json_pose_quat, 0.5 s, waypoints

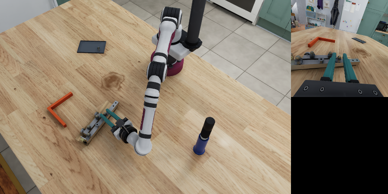R 439 50 51, -2 -98 -20, -99 0 11, 22. Camera 710 585 940, -41 -43 -80, -72 69 0
{"arm": {"position": [0.439, 0.050, 0.051], "rotation": [0.479, 0.571, -0.521, 0.416], "gripper": 0.022}}

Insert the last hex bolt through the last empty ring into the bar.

{"arm": {"position": [0.439, 0.050, 0.056], "gripper": 0.017}}
